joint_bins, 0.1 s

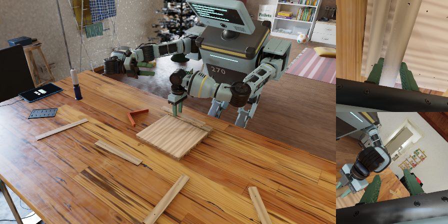R joints 116 33 -77 47 -9 102 -144, 583 -182 342, -42 91 0, 46 21 86, 50. L joints 104 -4 -77 77 -109 100 -14, 482 -90 85, 0 1 -100, 100 -3 0, 36. Torso joints 364. Base. Camera 1456 575 818, -68 -51 -53, -60 80 1

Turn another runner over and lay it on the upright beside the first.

128 128 128 128 128 128 128 117 125 131 125 129 126 124 126 1 128 128 128 128
